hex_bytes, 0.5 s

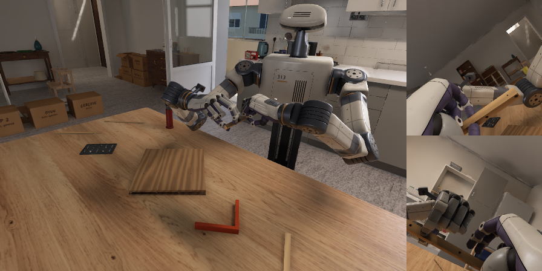R 86 268 654, 64 66 -39, 44 -74 -51, 32, tips 15 23 124, 24 70 125, 6 70 125, -10 40 66, -22 39 59. L 139 274 712, -50 71 50, 54 71 -46, 0, tips 17 -37 106, 19 -58 107, 6 -45 63, -10 -43 56, -22 -41 51. Base. Camera 564, 1 43 90, 100 -1 0

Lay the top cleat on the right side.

7FB7F0866816812806A98800800800800800800800800800800800800800800800800800800800800800FFF800800800800800800800800800800800800800800800800800800
